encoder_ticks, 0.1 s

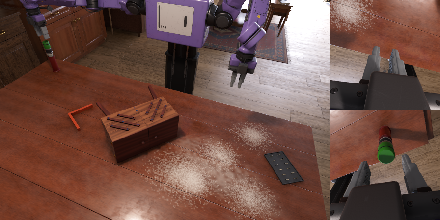R joints 150 99 49 63 -59 -129 26, 330 -745 244, -1 0 -100, -24 -97 0, 58. L joints 169 21 -14 117 -7 -59 18, 420 381 272, 0 0 -100, 10 -100 0, 20. Torso joints 761. Base. Camera 1194 337 785, -69 -24 -69, -35 94 3
3757,3174,2601,2768,1372,581,2344,58,3976,2285,1894,3374,1967,1381,2258,20,761,0,0,2048

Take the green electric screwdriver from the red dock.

3748,3195,2561,2771,1331,665,2293,58,3976,2285,1894,3374,1966,1382,2258,20,761,0,0,2048
